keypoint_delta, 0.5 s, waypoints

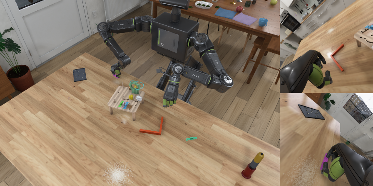R -209 1130 1301, -1 100 0, -71 0 70, 6, tips 18 32 106, 18 61 108, 6 45 63, -10 43 56, -21 42 50. L 145 984 871, 0 100 0, 36 0 93, 14, tips 18 -27 107, 17 -67 108, 7 -44 74, -10 -41 66, -21 -39 59. Base. Camera 1890, -1 71 70, 100 2 0

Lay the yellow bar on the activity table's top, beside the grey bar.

R483320464554491515553499489t500503499i501494497m500500500r500500500l500500500 L500500500501500504498500496t500500500i500500500m500500500r500500500l500500499 B500500500
